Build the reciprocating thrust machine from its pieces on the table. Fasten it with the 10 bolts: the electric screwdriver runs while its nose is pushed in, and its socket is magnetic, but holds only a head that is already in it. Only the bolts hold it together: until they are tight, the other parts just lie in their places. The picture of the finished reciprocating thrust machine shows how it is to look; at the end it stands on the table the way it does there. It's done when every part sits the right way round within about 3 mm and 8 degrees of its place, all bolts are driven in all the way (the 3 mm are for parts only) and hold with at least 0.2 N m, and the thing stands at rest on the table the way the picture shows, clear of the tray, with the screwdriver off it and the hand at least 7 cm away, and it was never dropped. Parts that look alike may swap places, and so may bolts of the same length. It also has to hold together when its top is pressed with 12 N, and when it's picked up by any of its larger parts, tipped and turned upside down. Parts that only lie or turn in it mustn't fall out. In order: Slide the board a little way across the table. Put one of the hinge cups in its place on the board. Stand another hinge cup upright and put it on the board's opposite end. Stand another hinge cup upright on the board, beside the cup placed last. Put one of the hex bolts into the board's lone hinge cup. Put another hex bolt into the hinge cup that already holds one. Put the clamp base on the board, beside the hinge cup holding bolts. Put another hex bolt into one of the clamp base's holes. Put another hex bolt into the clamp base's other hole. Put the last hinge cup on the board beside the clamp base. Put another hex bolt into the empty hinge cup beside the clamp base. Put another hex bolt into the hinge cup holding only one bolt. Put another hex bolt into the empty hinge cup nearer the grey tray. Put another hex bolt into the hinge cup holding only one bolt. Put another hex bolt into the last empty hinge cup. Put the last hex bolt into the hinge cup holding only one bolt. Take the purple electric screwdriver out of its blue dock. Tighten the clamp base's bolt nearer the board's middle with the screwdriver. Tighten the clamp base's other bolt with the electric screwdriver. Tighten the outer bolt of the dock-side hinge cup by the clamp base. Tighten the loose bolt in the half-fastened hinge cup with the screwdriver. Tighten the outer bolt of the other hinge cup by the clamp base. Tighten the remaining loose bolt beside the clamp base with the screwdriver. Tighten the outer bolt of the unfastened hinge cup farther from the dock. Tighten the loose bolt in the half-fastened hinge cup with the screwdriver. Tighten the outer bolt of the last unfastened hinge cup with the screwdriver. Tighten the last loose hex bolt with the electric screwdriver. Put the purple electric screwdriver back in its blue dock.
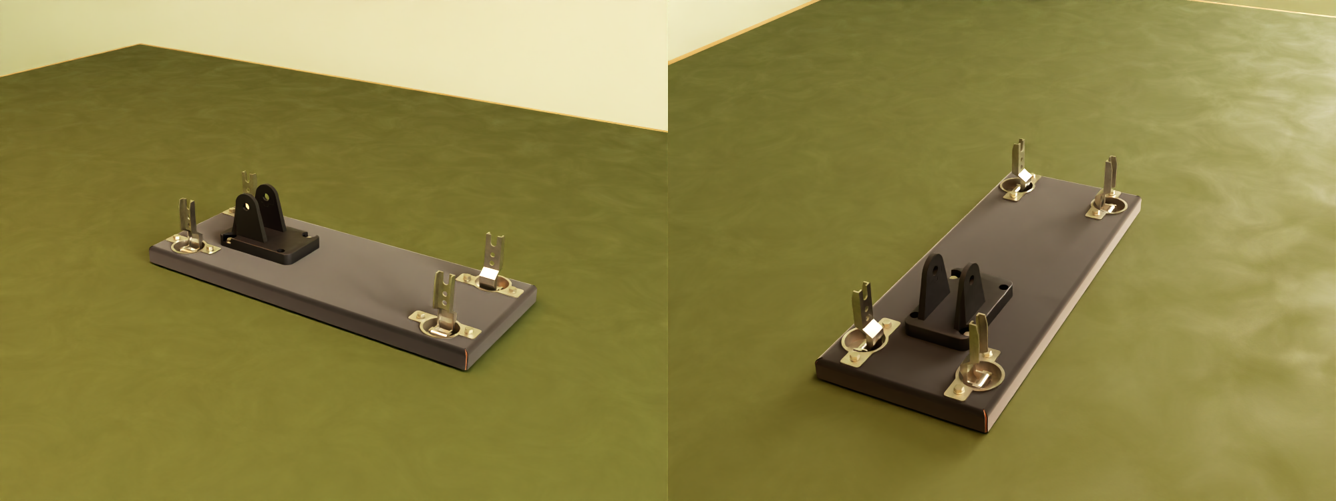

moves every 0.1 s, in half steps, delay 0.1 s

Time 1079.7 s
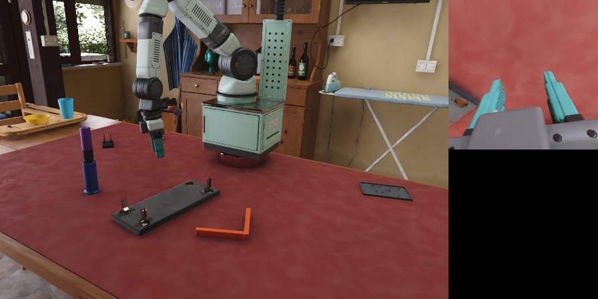C520 R443604529509599506468497595055e451468543

R430500578501546503500
R431500579501546503500
R433500575500544504500
R433500575500544504500
R430502576500546504500e482514564
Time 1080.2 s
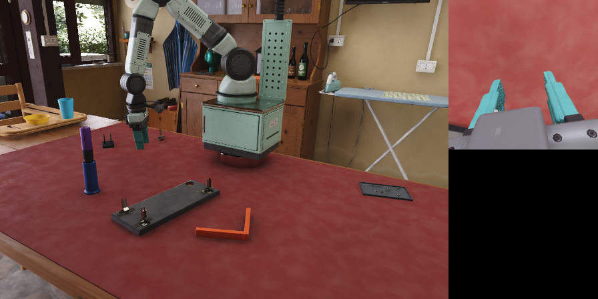C520 R423604551508600503514496599055e444470564

R432500577500546504500
R432498577500546504500
R432498577501546503500
R432500577501544503500
R431498579500544504500
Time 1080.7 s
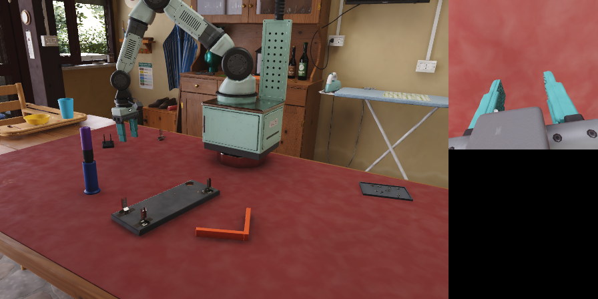C520 R404604572506600500554497584055e440475578

R432498577500546504500
R432500577503546503500
R432502577503546503500
R435500576500544504500
R436498572500542504500e485538535
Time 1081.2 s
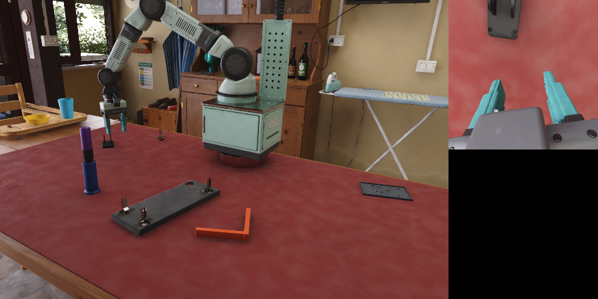C520 R388604591503600500582497558055e437481585

R446498563501536503500
R459498544501526503500
R473498531501518503500
R483500517499510502500
R489500511500506500500
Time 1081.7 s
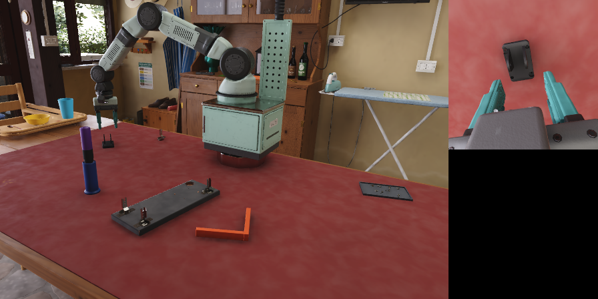C520 R375603605501600500595499532055e433490591

R493500508502504501500
R495500507502504501500
hold
hold
hold
